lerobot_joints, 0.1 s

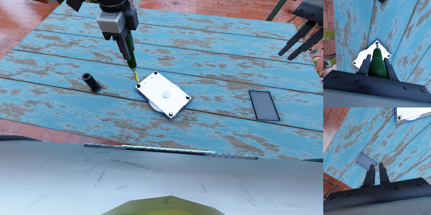R joints 84 66 -63 114 96 -111 89, 381 -299 1033, 0 0 -100, 65 76 0, 13. L joints 107 38 -103 106 102 -83 -29, 421 132 979, 0 -1 -100, 100 -10 1, 34. Torso joints 391. Base. Head 4 64. Camera 102 4 1242, 44 3 -90, 7 -100 0
{"right_j1.pos": 83.9, "right_j2.pos": 66.0, "right_j3.pos": -63.2, "right_j4.pos": 113.8, "right_j5.pos": 96.4, "right_j6.pos": -110.6, "right_j7.pos": 88.6, "right_grip.pos": 12, "left_j1.pos": 107.2, "left_j2.pos": 37.9, "left_j3.pos": -103.0, "left_j4.pos": 106.4, "left_j5.pos": 102.4, "left_j6.pos": -83.4, "left_j7.pos": -29.2, "left_grip.pos": 31, "t1.pos": 390.6, "forward.pos": 0.0, "left.pos": 0.0, "turn_left.pos": 0.0, "pan.pos": 4.0, "tilt.pos": 64.1}

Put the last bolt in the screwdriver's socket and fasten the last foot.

{"right_j1.pos": 83.9, "right_j2.pos": 66.0, "right_j3.pos": -63.2, "right_j4.pos": 113.8, "right_j5.pos": 96.4, "right_j6.pos": -110.6, "right_j7.pos": 88.6, "right_grip.pos": 12, "left_j1.pos": 106.9, "left_j2.pos": 37.9, "left_j3.pos": -103.1, "left_j4.pos": 106.6, "left_j5.pos": 102.1, "left_j6.pos": -83.2, "left_j7.pos": -29.0, "left_grip.pos": 0, "t1.pos": 390.7, "forward.pos": -0.2, "left.pos": 0.0, "turn_left.pos": 0.0, "pan.pos": 4.1, "tilt.pos": 64.0}
